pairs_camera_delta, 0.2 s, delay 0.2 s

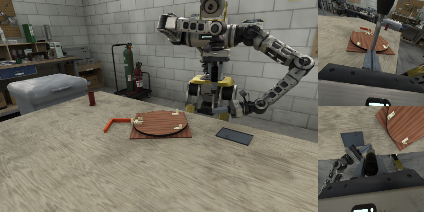R 261 -138 884, 4 93 37, -87 -15 47, 31. L 279 23 948, -96 11 25, 20 -38 91, 2. Base. Camera 481, -4 -93 -37

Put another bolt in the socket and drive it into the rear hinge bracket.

R: position x=-1 y=+6 z=+3 rotation rx=-0.1 ry=-0.1 rz=+0.2 grip=-10 | L: position x=-1 y=-3 z=-1 rotation rx=+0.0 ry=-0.1 rz=+0.5 grip=-2 | base forward=+0 left=+0 turn_left=+0.0
